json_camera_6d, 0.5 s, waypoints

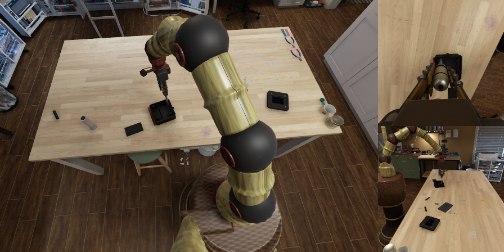R -137 -203 947, 1 41 91, 38 84 -39, 32. Base. Camera 974, 0 -42 -91
{"arm": {"position": [-0.137, -0.203, 0.947], "rotation": [0.924, -0.351, 0.152, 0.382, 0.840, -0.385], "gripper": 0.032}, "base": [0.000, 0.000, 0.000]}

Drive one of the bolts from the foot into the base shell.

{"arm": {"position": [-0.134, -0.202, 0.948], "rotation": [0.924, -0.352, 0.150, 0.383, 0.839, -0.387], "gripper": 0.000}, "base": [0.000, 0.000, 0.000]}
